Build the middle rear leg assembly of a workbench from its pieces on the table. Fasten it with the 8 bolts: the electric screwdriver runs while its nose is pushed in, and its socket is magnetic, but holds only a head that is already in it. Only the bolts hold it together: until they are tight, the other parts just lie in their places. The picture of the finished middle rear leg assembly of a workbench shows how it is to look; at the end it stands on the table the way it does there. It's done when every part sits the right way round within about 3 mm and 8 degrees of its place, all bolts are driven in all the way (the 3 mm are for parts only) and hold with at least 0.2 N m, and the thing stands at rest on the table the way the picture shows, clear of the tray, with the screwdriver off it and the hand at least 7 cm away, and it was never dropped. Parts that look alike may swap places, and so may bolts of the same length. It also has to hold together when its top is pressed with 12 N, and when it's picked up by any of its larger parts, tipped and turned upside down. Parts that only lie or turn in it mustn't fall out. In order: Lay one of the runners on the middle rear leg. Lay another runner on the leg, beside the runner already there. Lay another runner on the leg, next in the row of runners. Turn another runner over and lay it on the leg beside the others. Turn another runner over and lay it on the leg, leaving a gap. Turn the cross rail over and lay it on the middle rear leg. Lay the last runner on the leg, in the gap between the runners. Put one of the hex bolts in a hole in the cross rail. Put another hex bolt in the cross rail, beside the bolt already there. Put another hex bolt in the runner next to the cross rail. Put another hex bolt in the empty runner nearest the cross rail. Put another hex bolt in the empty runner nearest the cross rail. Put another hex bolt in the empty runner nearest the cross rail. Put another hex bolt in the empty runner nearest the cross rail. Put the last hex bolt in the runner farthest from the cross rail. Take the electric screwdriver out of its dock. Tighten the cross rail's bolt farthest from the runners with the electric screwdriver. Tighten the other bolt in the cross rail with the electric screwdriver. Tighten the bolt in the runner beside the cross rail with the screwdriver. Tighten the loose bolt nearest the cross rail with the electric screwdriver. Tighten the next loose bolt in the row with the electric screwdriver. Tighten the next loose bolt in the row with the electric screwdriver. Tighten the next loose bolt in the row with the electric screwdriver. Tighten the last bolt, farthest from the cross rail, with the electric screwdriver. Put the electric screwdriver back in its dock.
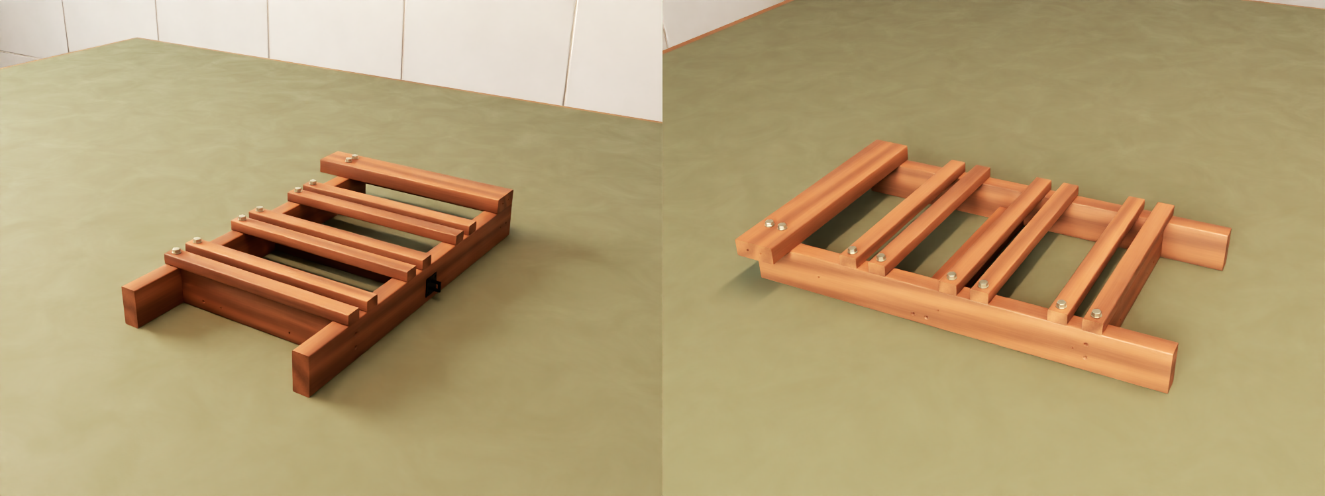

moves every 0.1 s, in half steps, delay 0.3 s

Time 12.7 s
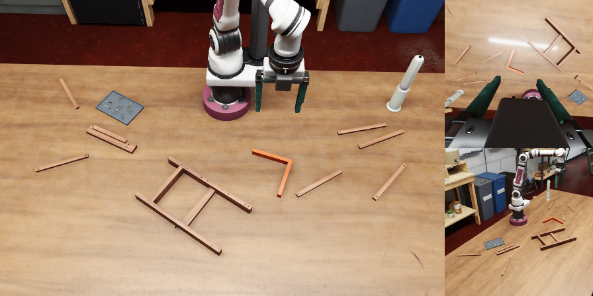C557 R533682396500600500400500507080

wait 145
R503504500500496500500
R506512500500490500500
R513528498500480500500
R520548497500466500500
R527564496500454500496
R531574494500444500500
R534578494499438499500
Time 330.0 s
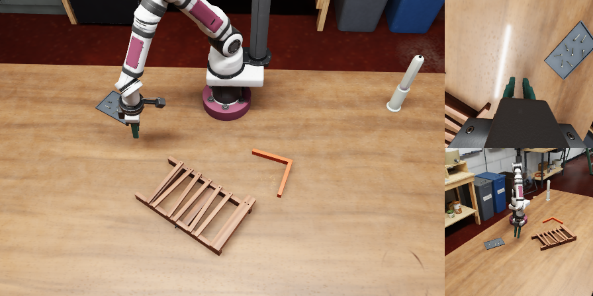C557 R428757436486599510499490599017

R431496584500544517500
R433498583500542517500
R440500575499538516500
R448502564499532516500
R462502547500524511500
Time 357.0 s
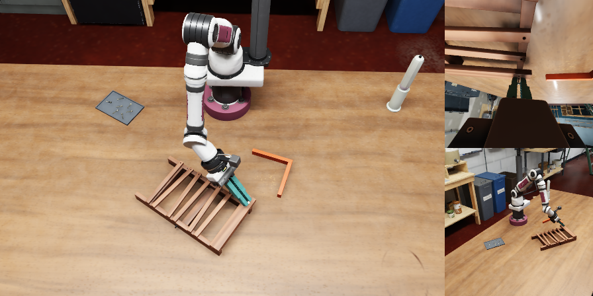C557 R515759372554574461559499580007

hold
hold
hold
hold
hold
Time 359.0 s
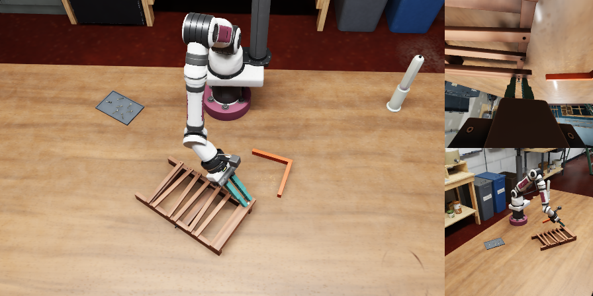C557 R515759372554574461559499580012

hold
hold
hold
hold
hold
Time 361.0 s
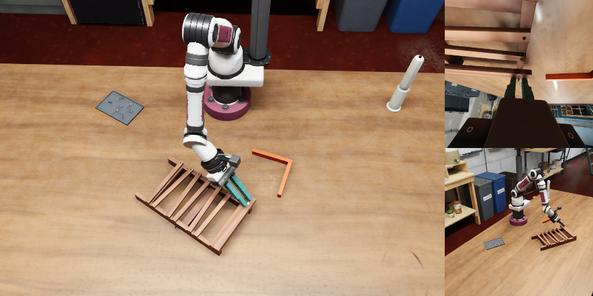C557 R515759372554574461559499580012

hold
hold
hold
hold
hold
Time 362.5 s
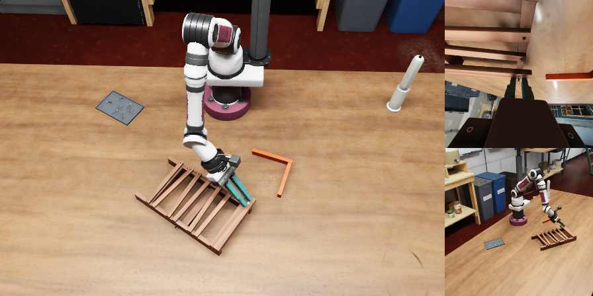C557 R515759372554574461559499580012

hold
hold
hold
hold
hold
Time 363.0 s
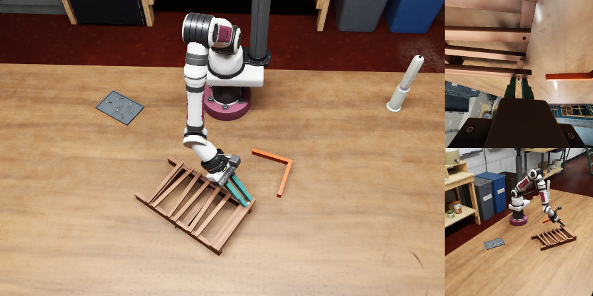C557 R515759372554574461559499580012

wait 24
R500494500
R500486500
R493478504501502499500
R482472510506506497500
R462474521513512496500
R444480534521518493500
R425490544528524491500
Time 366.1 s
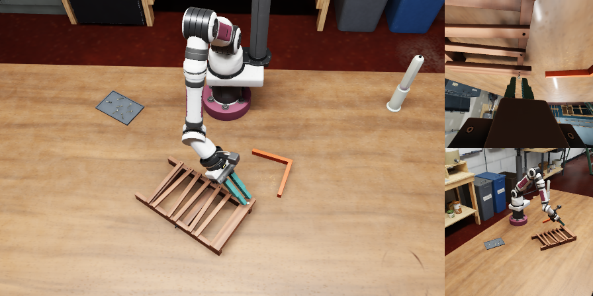C557 R514755372554574460560498580012

R416500552531528491500
R411504556532530493500
R411506559532530493500
R410506560534532494500
R413504563534532494500
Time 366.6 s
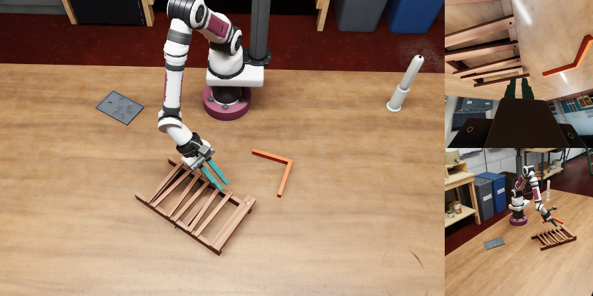C557 R496752383552578466574478563012

R416506563532532496500
R420508561531532497500
R424508566531532497500
R426506570533532498500
R424504574533532498500
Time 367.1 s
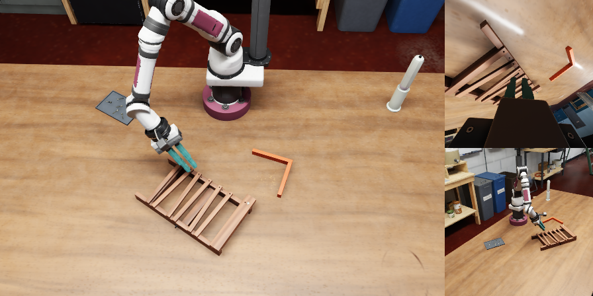C557 R473753399549583474586459530012

R423502576531532500500
R424502577531532500500
R426504578531534500500
R426506578530534501500
R427506580530534501500
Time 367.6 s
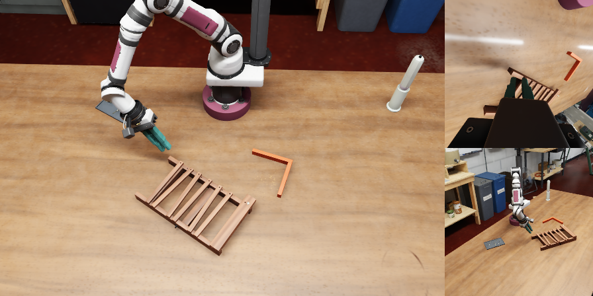C557 R452754419545588483588453491012

R428504581528534503500
R430504583530534504500
R431504584530534504500
R434504584530534504500
R436504585528536505500
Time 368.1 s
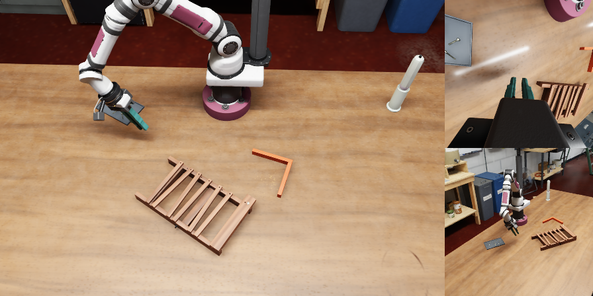C557 R433755440541591492579460453012

R437502584528536508500
R438502585528536508500
R441504588528536508500
R447506582526534508500
R454506572523530508500
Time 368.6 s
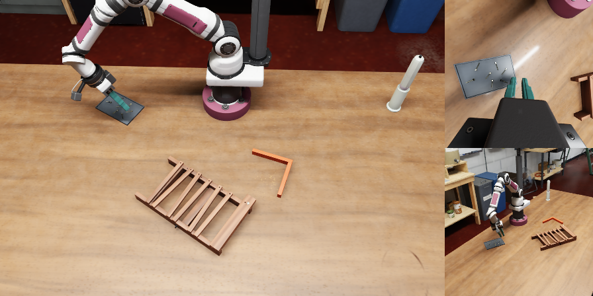C557 R415755463536593502558479422012

R465506553517522506500
R478506534511512506500
R487506518507506504500
hold
R499500501
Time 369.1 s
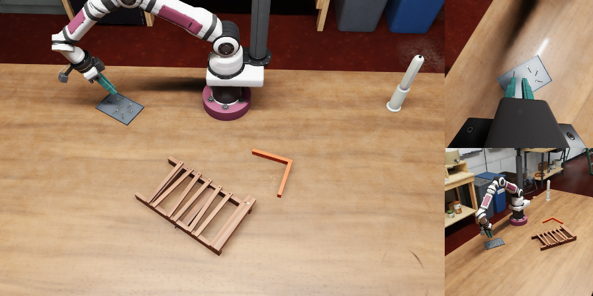C557 R404756481533594510536497407012

hold
hold
hold
hold
hold
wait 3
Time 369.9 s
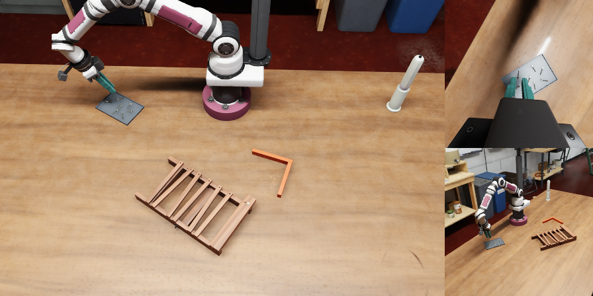C557 R403757483531594511534500406012

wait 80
R500504500501500496500
R501510501504500490500
R506520503507500482500
R509528503510500470500
R509534503512500465500
R507538504512500465500
R506534503510500473500
R504528501507500482500
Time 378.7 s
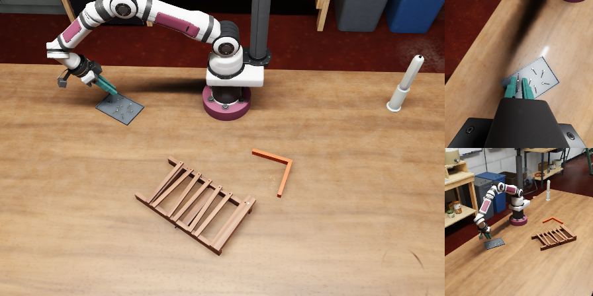C557 R404761483544588516534499406012

R503520500504500490500
R501516501
R501510501
R500506500
hold
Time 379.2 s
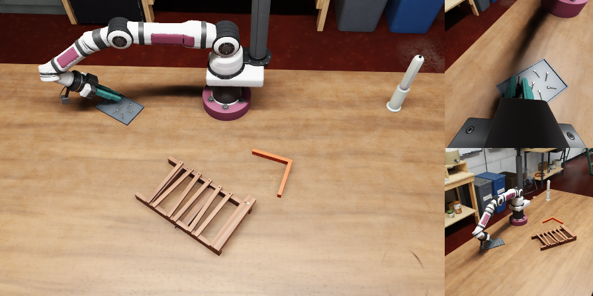C557 R405769484563575522534499406012

hold
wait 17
R500500500500500500496
hold
R500500500500500500496
R500500500500500500497
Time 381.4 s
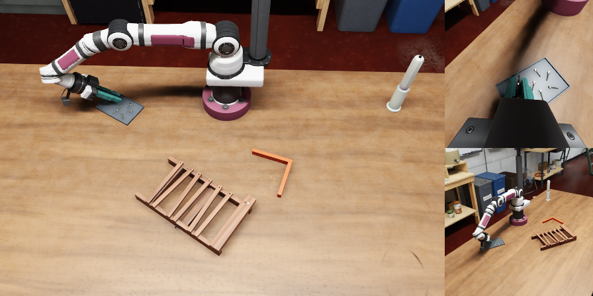C557 R405770484563575522534500406012

hold
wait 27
R500494500
R500488500
R500472500
R500456500
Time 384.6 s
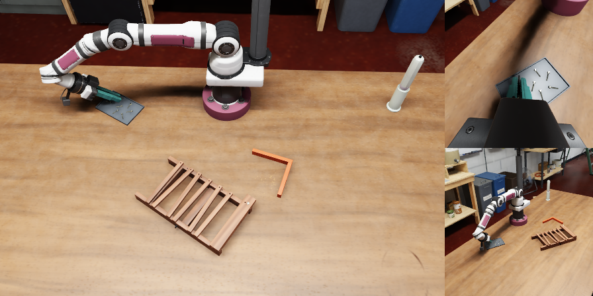C557 R405770484563575522534500406006

R503444497499500499500
R506436491496498499500
R513442479489492497500
R525458460482486496500
R538476442475480495500
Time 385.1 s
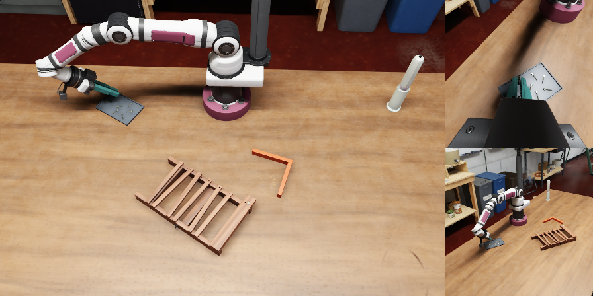C557 R405761484562575522534499406006

R549492425465476493500
R556498415460474492500
R559498412460472495500
R562498409459470496500
R564500409458470497500
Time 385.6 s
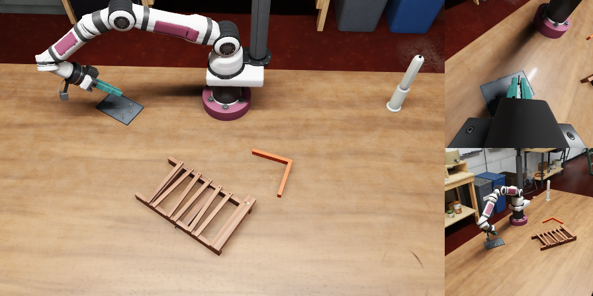C557 R413752471562577516547480414006

R566502413458472497500
R567502417459472499500
R567500417459472499500
R567498417459472502500
R567498420459472502500
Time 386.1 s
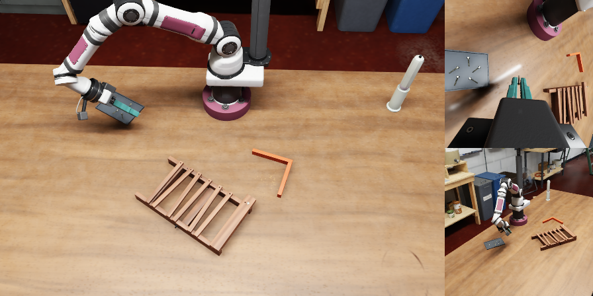C557 R428752450561579507565454440006

R570500420459472502500
R573502420459470505500
R574504422460470506500
R574502424460472506500
R576500426459472507500
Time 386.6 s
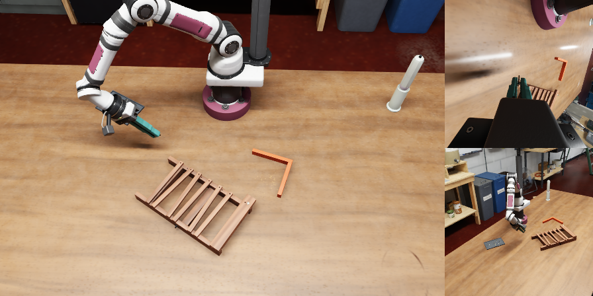C557 R448752426560580493578440483006

R579500429459472507500
R580500430459470507500
R580498433459470510500
R580498436459470510500
R582498437460472512500
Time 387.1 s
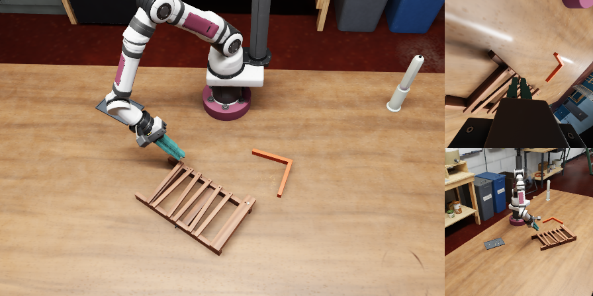C557 R469752406558579482581447526006

R583498436459472513500
R582498437461472514500
R580500441461472514500
R572504450465474513500
R556508463473480510500
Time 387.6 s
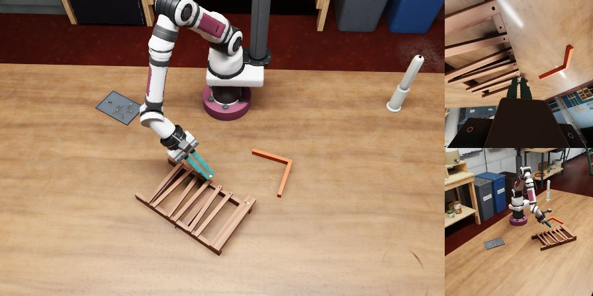C557 R491751389556577470573472563006

R537512477483488506500
R518514487492496503500
R506514494496498501500
R501510499
hold
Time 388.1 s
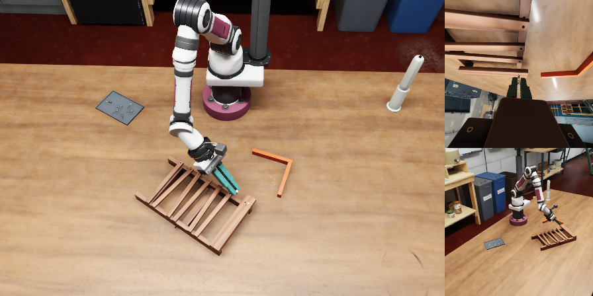C557 R508753377555574461559498580006

hold
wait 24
R501500499
R503500497
R507500493
R511502491
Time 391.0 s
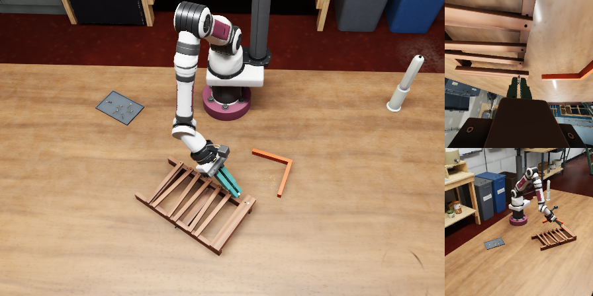C557 R509755377555574461559500581006

R513502493
R513502493
R511502491
R510500490
R506500494
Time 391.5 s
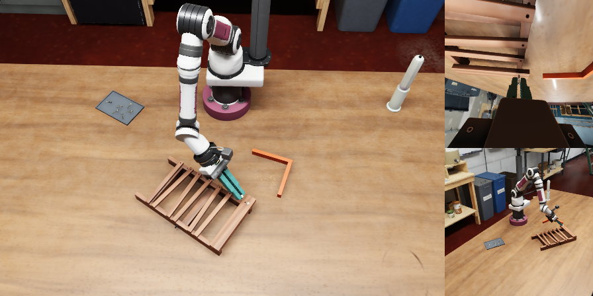C557 R511755375555574461559500581006

R503500497
hold
hold
hold
hold
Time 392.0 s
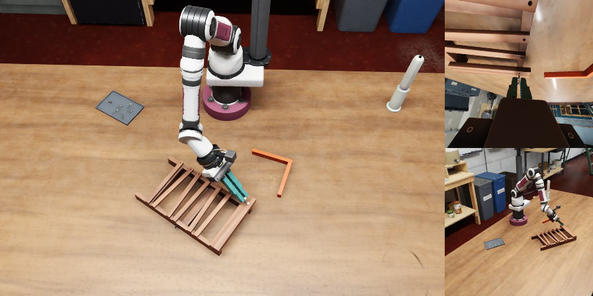C557 R513755373555574461559500581006

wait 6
R500502500
R500504500
R500506500
R500506500
R500504500
R500504500
R500506500
R500506500
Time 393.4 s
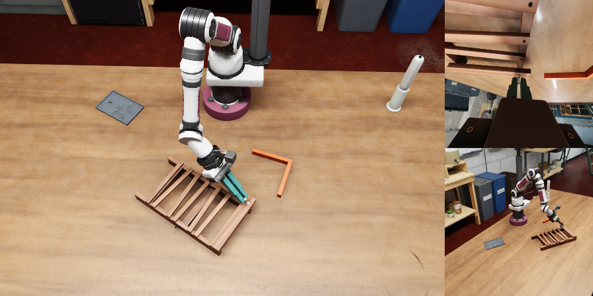C557 R513756373555574461559500581006

R500504500
R500502500
R500502500
hold
hold
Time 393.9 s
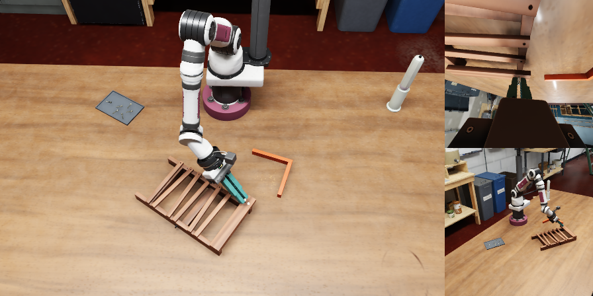C557 R513758373555574461559500581006

hold
hold
hold
hold
hold
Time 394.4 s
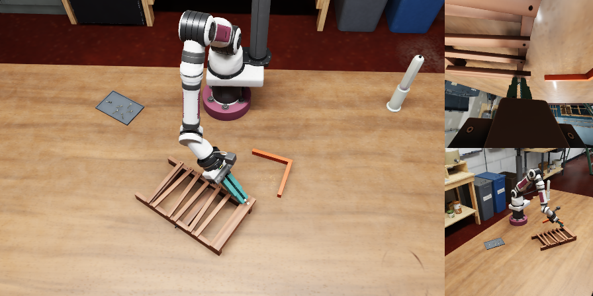C557 R513758373555574461559500581006

hold
hold
hold
R501502501
R501504501
R501506501
hold
R500502500
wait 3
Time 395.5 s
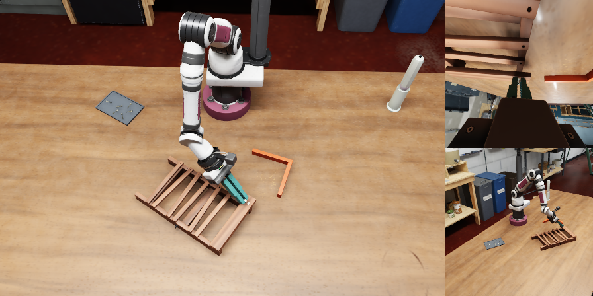C557 R513759373555574460559500581006

hold
hold
hold
hold
hold
R500500500500500500506
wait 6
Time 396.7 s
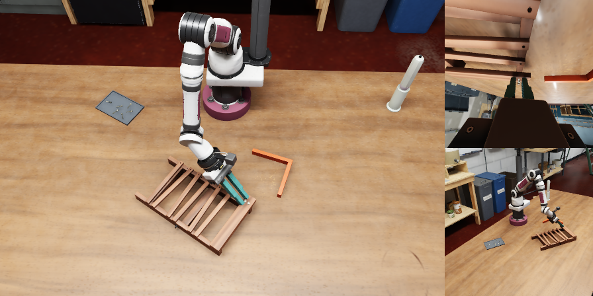C557 R513759373555574461559500581012

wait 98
R500498500
R500492503
R496482504
R486474506500498503500
R472474512500496506500
R451478524500494511500
R434486533500492514504
R421494543502488516500
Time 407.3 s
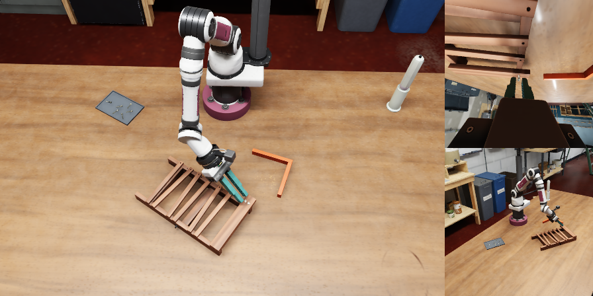C557 R512755374554574461558500581012

R413500552503486517500
R410506557503486520497
R410510560504486521500
R411508561504486521500
R416506563506486520500
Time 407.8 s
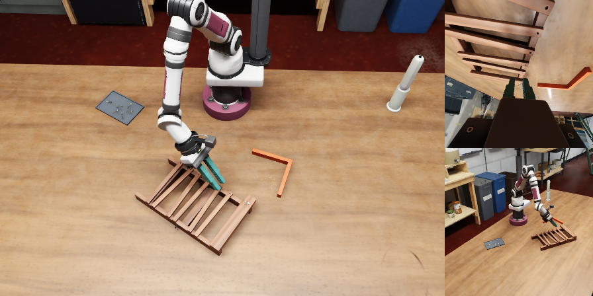C557 R494752384548580465551507586016

R418506566506484520500
R418506568506484520500
R419506571507484518500
R420508573507484518500
R424508577507484518500
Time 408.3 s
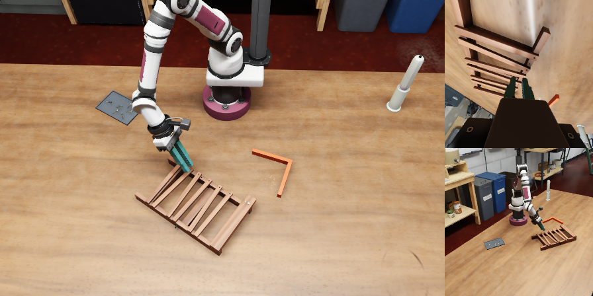C557 R473753398539588471539512591013

R426506581507484518500
R427504583507484518500
R430504583509484517500
R431504584510482518500
R436506585510482518500
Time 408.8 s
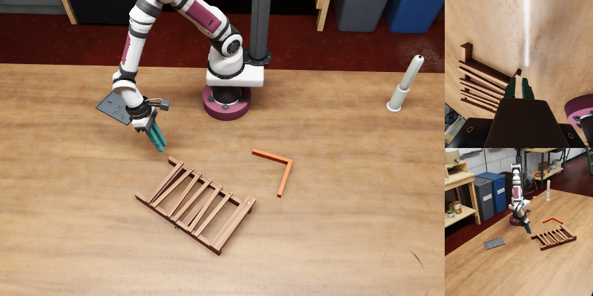C557 R450755420527594480522514596013

R437504587510482518500
R440504590511482517500
R441502591511482517500
R444502591511484517500
R451502584511484514500
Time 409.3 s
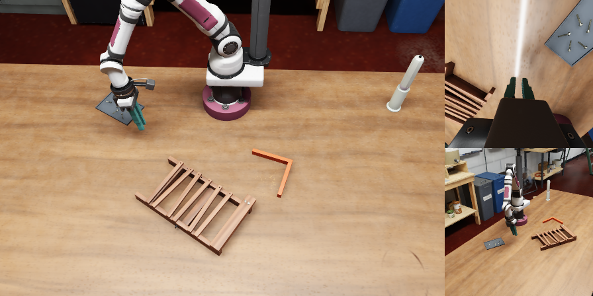C557 R433756442515598489506511599013

R462502570511486511500
R473502550509490508500
R485502533506494506500
R493502516
hold
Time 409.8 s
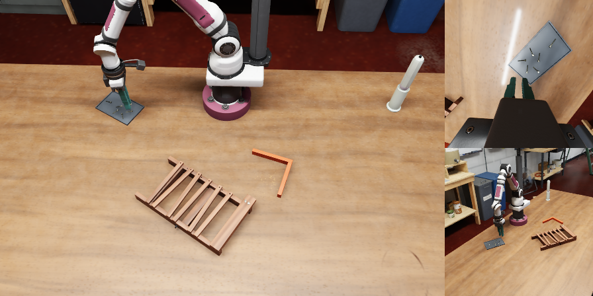C557 R419756464503600497490503599013

hold
hold
hold
hold
hold
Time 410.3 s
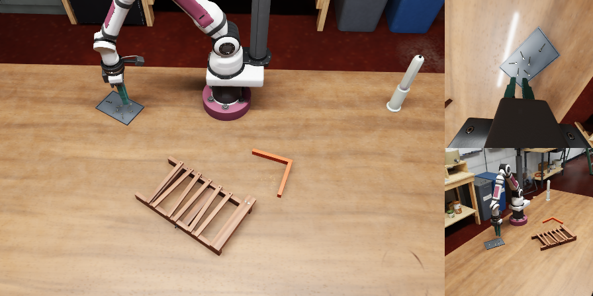C557 R417757469501600500487500599013

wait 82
R500502500
R501508499
R503518500
R506530500500498500500
R507538501
R507540501500498503500
R506536500500498503500
